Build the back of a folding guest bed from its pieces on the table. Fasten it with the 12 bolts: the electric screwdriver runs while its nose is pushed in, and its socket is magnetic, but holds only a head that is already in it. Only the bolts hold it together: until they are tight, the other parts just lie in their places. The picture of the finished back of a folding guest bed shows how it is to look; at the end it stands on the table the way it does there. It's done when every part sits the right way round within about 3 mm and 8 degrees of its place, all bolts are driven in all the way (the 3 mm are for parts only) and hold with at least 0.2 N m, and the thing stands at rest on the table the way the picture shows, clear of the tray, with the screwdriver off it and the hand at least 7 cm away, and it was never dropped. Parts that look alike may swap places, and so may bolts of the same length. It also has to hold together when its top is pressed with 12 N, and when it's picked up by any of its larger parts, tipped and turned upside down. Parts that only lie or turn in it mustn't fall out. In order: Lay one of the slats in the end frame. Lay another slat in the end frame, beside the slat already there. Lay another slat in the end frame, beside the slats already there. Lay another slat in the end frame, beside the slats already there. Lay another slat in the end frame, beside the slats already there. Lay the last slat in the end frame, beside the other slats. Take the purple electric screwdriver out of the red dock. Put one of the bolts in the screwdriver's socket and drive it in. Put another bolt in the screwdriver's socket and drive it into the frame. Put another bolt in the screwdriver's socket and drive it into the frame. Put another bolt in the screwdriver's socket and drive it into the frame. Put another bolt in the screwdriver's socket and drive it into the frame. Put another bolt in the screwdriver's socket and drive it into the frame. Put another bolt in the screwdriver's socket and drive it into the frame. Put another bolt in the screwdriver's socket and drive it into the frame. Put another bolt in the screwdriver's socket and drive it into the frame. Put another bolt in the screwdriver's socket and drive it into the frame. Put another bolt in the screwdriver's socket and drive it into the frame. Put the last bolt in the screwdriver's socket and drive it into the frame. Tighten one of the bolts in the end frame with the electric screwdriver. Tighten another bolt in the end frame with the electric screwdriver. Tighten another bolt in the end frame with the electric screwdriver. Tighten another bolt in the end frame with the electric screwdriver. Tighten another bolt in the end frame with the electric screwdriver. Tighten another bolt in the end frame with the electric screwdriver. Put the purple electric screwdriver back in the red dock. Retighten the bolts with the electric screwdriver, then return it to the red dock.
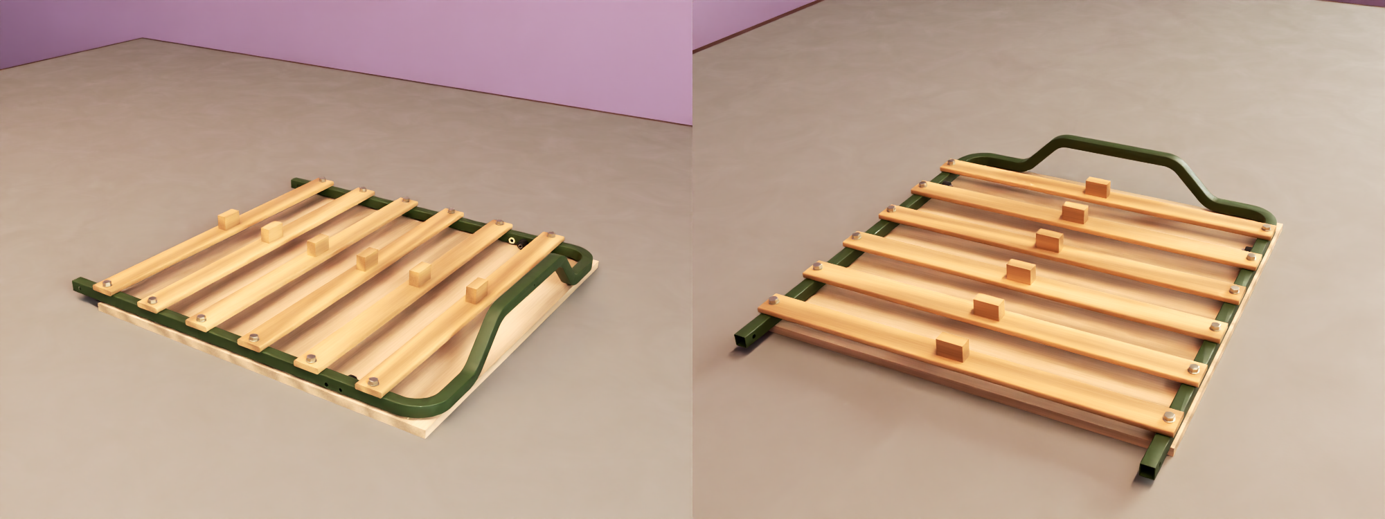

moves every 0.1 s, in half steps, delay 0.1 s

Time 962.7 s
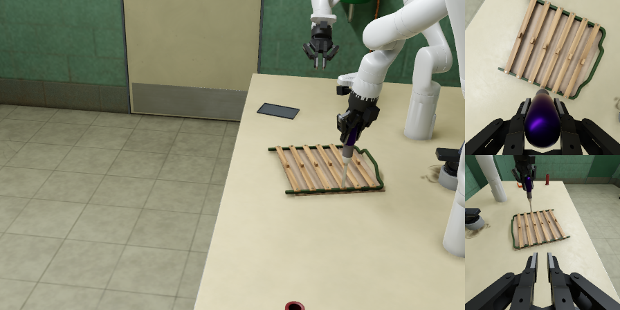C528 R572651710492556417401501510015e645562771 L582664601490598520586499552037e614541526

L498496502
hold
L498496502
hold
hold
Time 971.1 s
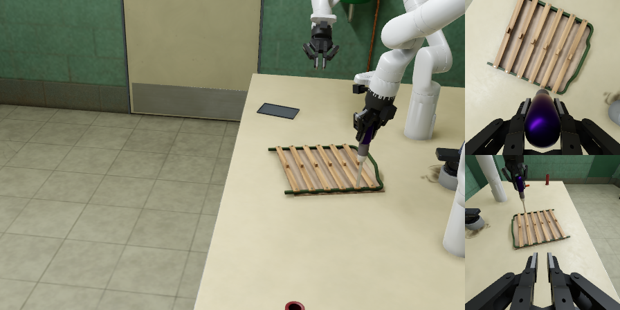C528 R572651710492556417401501510015e645562771 L593663602489597520586499552037e624538528

hold
L502508498
hold
hold
L502508496
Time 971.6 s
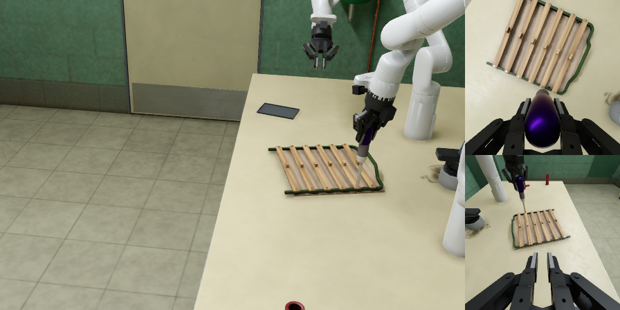C528 R572651710492556417401501510015e645562771 L593664602489597520586499552037e624538528

hold
L502508498
L502508498
hold
L502508496
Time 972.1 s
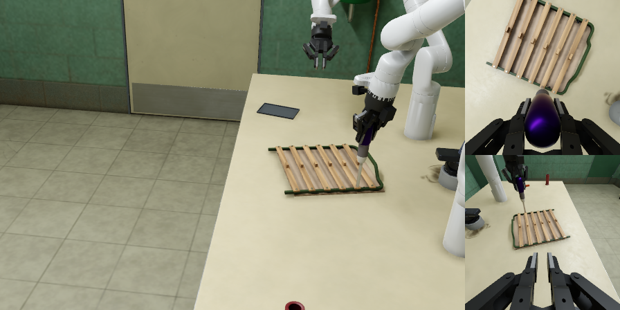C528 R572651710492556417401501510015e645562771 L593664602489597520586499552037e623538528

hold
hold
L502508498
hold
hold
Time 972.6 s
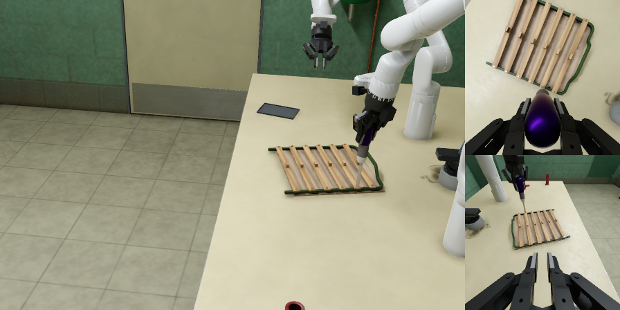C528 R572651710492556417401501510015e645562771 L593664602490597520586498552037e623538528

L502508496
hold
hold
L502508498
hold
